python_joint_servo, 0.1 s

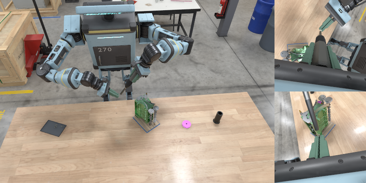R joints 80 35 -71 110 -99 49 -13, 457 20 249, 13 78 -61, 98 -17 -1, 2. L joints 112 41 -76 96 -64 86 -11, 473 124 403, -8 -48 -87, -93 -28 24, 31. Torso joints 476. Base. Camera 1338 77 1191, -69 6 -72, 9 100 0
right.servo_j([1.399, 0.607, -1.242, 1.927, -1.735, 0.850, -0.222])
right.gripper.move(0.002)
left.servo_j([1.962, 0.722, -1.319, 1.678, -1.118, 1.495, -0.199])
left.gripper.move(0.031)
torso.move(0.476)
base.move(0.000, 0.000, 0.000)

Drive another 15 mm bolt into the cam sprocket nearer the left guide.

right.servo_j([1.398, 0.608, -1.242, 1.927, -1.736, 0.849, -0.223])
right.gripper.move(0.000)
left.servo_j([1.959, 0.720, -1.316, 1.680, -1.114, 1.491, -0.197])
left.gripper.move(0.000)
